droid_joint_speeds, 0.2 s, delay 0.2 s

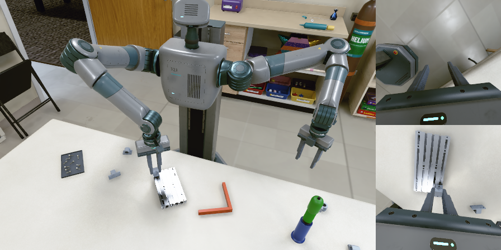R joints 116 8 -126 113 -74 52 53, 491 0 52, 0 0 -100, 61 -79 0, 23. L joints 64 124 -87 131 -92 66 -22, 190 607 34, 0 0 -100, 50 87 0, 62. Torso joints 581. Base. Camera 1135 379 889, -73 -27 -63, -35 94 1

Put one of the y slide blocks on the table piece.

[-0.04, -0.02, -0.02, -0.02, -0.03, -0.02, 0.01, 0.99, 0.00, 0.00, 0.00, 0.00, 0.00, 0.00, 0.00, 0.52, 0.000, 0.000, 0.000, 0.00]
